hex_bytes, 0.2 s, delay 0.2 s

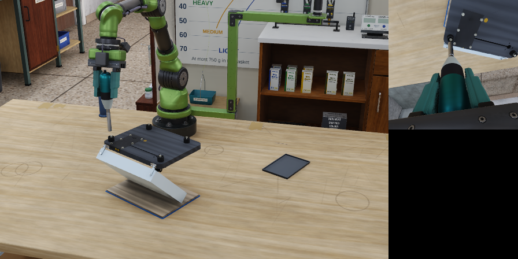R -255 517 1447, -7 96 -26, 96 0 -27, 39. Camera 840, 0 40 92, 100 1 0

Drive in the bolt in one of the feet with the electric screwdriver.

7FB7FE804800800800AFF
